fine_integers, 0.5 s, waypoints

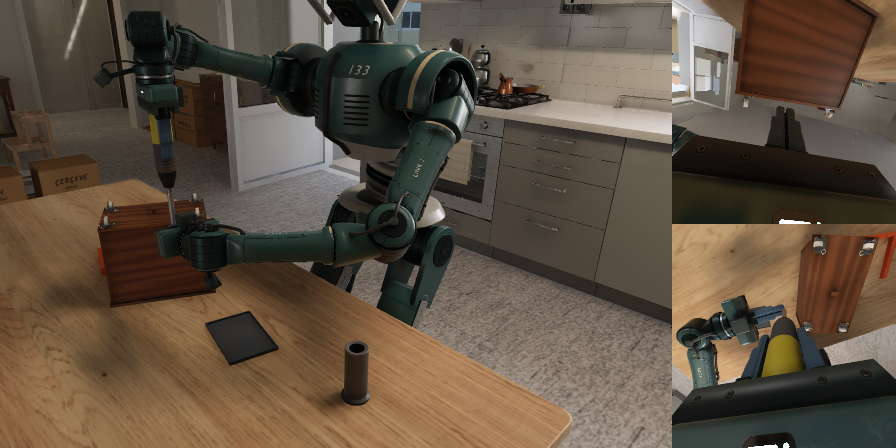R 498 -76 351, 0 -1 -100, -17 -99 1, 37. L 498 -66 190, -17 -97 -18, 99 -17 0, 2. Base. Camera 881 823 577, -62 -68 -38, -74 67 1
49833,-7591,35082,31235,-2670,-57,3729,49813,-6599,19036,14798,12487,-12345,188,0,0,0

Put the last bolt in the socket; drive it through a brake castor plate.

49818,-7668,35174,31258,-2709,11,87,49795,-6639,19127,14805,12494,-12347,2,-11,-26,-3
